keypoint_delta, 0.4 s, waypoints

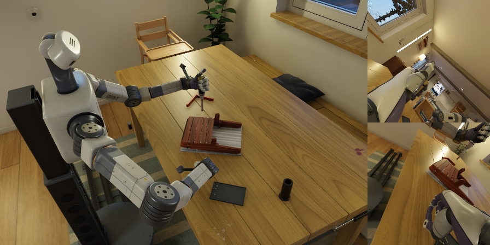R -6 1002 813, -10 99 0, -3 0 100, 0, tips 18 41 105, 19 53 107, 6 45 63, -10 43 56, -22 42 51. L 23 725 1180, -15 -24 -96, -94 32 7, 0, tips 69 -93 80, 22 -49 86, 5 -43 81, -11 -41 78, -29 -44 74. Base. Camera 1037, -4 63 78, 100 7 0

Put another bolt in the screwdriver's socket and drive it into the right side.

R585516465503499496496499495t500504497i501496497m500499501r500500500l500500500 L500499500500501500500501500t496498500i500501497m500500495r500500496l500500498 B500500500
